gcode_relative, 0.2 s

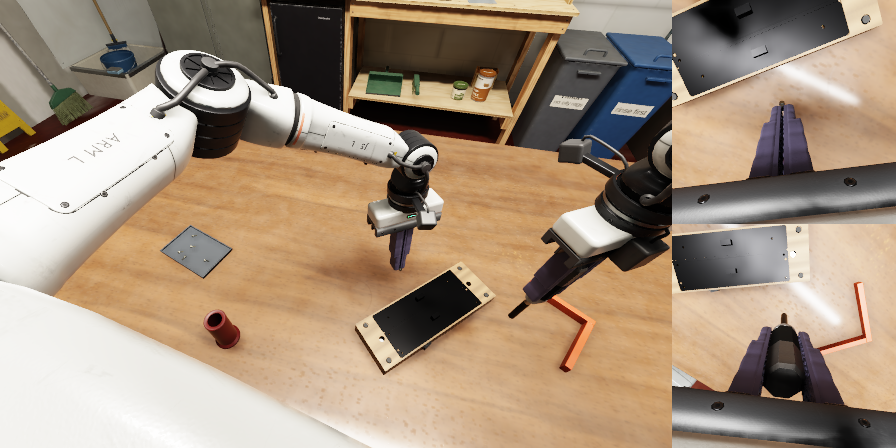R 461 -180 200, 0 0 -100, 64 -77 0, 30. L 513 42 64, -10 -10 -99, -65 76 -1, 2. Base. Head 23 50. Camera 141 29 606, 59 25 -77, 39 -92 0

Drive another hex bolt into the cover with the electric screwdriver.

T1 G91 G1 X-5.3 Y43.3 Z3.3 A0.0 B0.0 C0.0 S20.0
T2 G91 G1 X-17.5 Y8.9 Z3.1 A-8.0 B8.3 C13.7 S0.0
